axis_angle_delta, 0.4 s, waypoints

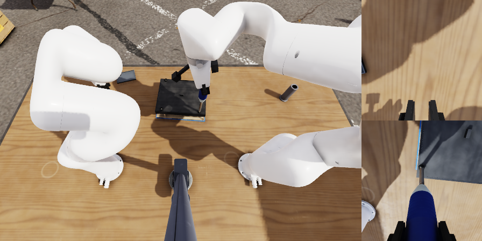R 316 -94 274, 2 -25 -97, 100 4 1, 36. L 420 364 152, 1 0 -100, -100 -10 -1, 15. Head 0 63. Camera -97 0 788, 45 0 -89, 0 -100 0

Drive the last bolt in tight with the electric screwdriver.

right position: 0.0 0.0 -0.2; gripper: 0.0
left position: 0.0 0.0 0.0
head: -0.1 0.0
